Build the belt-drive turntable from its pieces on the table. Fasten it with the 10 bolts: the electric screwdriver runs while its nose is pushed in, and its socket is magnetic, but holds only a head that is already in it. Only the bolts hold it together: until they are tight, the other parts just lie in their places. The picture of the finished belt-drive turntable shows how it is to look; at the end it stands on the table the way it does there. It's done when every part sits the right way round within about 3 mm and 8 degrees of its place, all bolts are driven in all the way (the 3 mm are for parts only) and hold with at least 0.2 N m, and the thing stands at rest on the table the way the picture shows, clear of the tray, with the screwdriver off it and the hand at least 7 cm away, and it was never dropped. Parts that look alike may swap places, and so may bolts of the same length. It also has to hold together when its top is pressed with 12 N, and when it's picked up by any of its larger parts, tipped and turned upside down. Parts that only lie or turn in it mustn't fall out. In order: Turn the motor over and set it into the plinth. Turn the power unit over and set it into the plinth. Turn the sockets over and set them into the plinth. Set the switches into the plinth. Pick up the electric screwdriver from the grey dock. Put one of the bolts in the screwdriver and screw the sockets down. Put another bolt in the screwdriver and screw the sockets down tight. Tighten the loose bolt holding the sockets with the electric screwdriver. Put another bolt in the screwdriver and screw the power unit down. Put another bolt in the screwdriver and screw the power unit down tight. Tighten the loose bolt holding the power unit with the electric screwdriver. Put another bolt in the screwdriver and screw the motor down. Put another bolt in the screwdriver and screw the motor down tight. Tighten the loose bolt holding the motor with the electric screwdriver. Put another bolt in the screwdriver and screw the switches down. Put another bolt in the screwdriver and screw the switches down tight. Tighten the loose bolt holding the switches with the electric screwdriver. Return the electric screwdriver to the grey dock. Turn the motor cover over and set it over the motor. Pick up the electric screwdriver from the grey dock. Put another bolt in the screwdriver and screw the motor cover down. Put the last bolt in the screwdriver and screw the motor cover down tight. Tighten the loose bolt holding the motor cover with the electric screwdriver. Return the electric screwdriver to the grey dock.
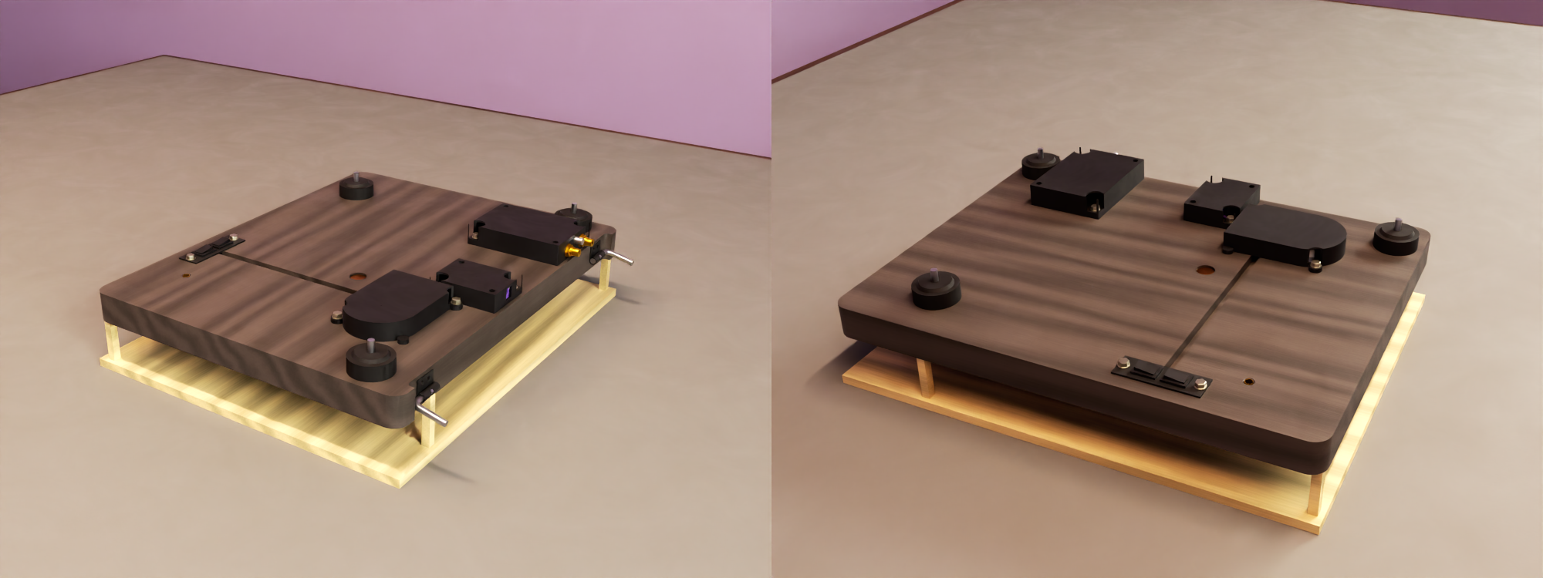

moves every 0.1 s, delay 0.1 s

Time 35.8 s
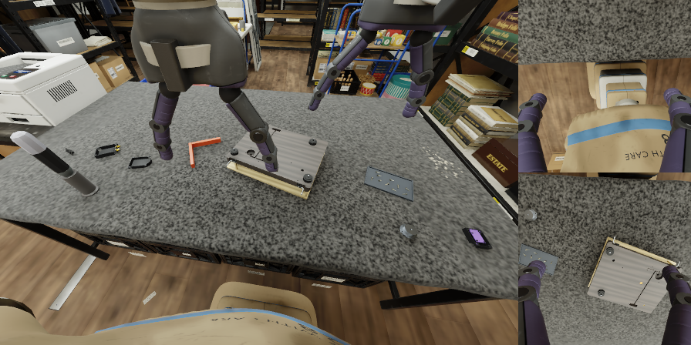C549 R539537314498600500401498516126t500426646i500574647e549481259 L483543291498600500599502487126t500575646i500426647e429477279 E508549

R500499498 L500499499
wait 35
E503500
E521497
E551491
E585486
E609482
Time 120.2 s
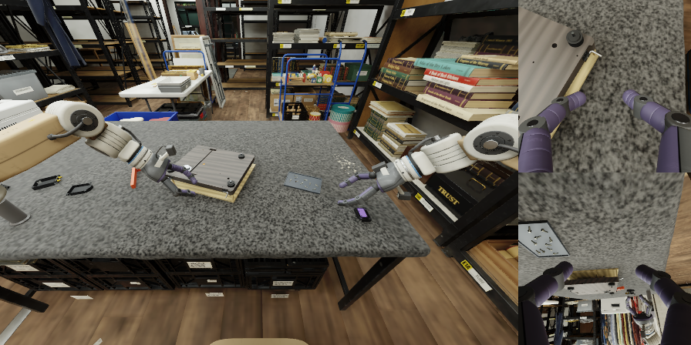C539 R562598343438576520465496406070t500456646i500543647e623542273 L444600352562578513520501402040t500528646i500471647e386544291 E500539

R513507507520466478500
R515506507519466479500
R515505507517466479500
R515506507515466479500
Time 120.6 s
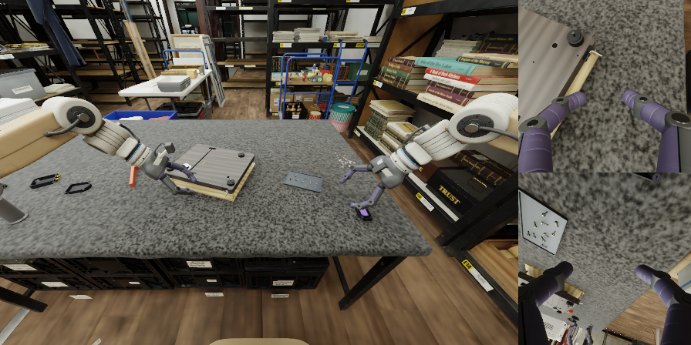C539 R568599346455588516519527406070t500456646i500543647e618532278 L444598351562577513520501402040t500528646i500471647e386543291 E500539

R516506507513465479500
R517507507512464478500
R518507507511464478500
R519506507509464478500
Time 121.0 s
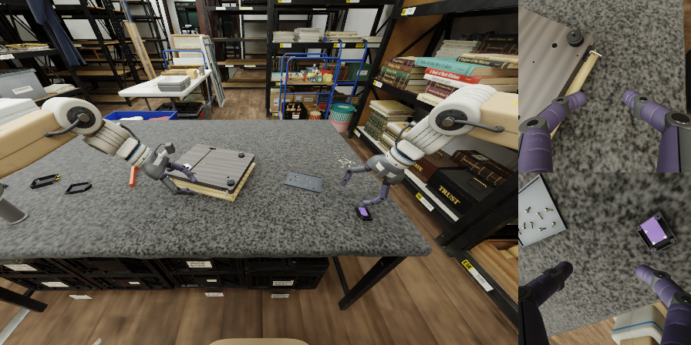C539 R575603349476596516572529437070t500456646i500543647e610526283 L444598351562578513520501402040t500528646i500471647e386543291 E500539

R517505507507467480500
R515505506505471482500
R512504503503478486500
R508503502502485490500
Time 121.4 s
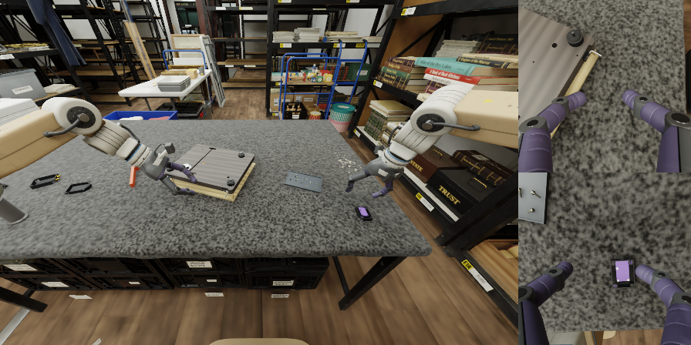C539 R583606352497598519598507484070t500456646i500543647e604523287 L444598351562578513520501402040t500528646i500471647e386543291 E500539

R504501500501492495500
R501499499501497498500
hold
hold
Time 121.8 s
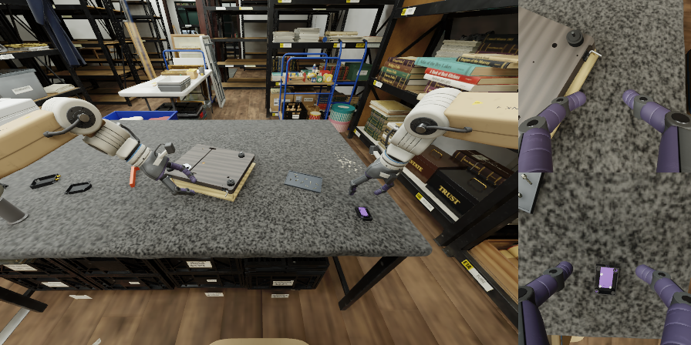C539 R586608353503598521600497499070t500456646i500543647e603522287 L444598351562578513520501402040t500528646i500471647e386543291 E500539

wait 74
Rt500501500i500499500
R502503491506502500500t500510500i500495500
R503508479516504499500e542515475
R503509471522504499500t500505500i500495500e551526466
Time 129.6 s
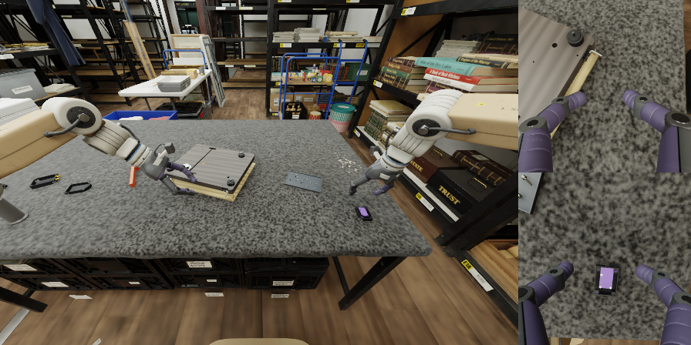C539 R586608352504597524600497498066t500459646i500542647e606522285 L444598351562577513520501402040t500528646i500471647e386543291 E500539

R502512477519503500500t500502500i500495500
R501517486512502501500i500495500
R500514493505501500500t500505499i500495499
Rt500511498i500487498
